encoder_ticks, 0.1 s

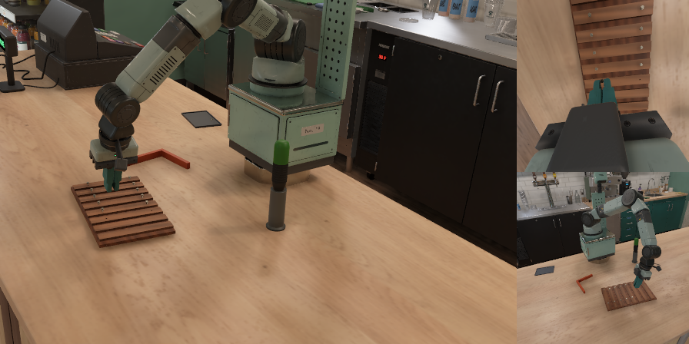R joints -35 61 -30 86 15 44 100, 526 51 101, -2 -29 -96, -100 7 0, 6. Camera 1018 1282 736, -54 -73 -41, -82 57 6
1653,2742,1702,3031,2217,2550,3186,6

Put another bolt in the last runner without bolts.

1651,2812,1696,2940,2232,2595,3246,0
